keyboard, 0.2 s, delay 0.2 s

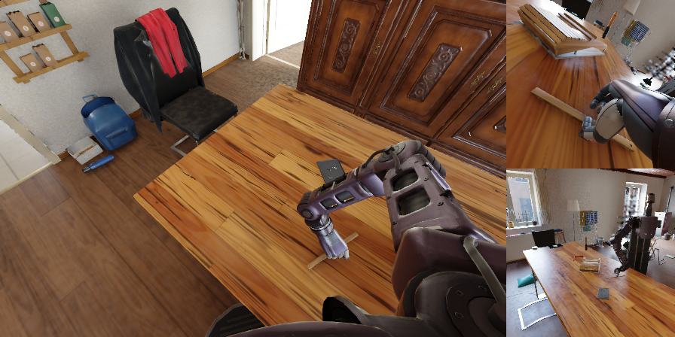R 261 714 219, 24 97 6, 49 -7 -87, 9, tips 14 23 90, 15 53 90, 6 36 61, -8 34 54, -18 33 49. Base. Head -14 53. Camera 736, 0 80 60, 100 0 0

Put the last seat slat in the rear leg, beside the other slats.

> f2 z2
